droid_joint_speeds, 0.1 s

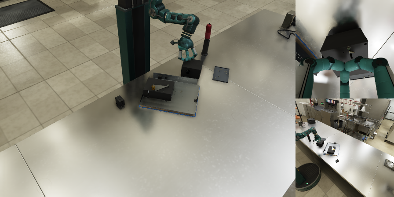R joints -8 0 100 -34 -99 -68, 420 -2 93, 27 10 -96, 23 96 16, 1, tips 0 -9 135, 8 4 134, -7 4 134. Torso joints 783. Base. Camera 1154 -1002 932, -54 48 -69, 67 74 0

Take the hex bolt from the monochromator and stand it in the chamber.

[-0.11, 0.03, -0.10, -0.02, 0.23, -0.45, 1.00, 0.000, 0.000, 0.000, 0.000, 0.000, 0.000, 0.000, 0.000, 0.000, 0.000, 0.000, 0.000, 0.00]
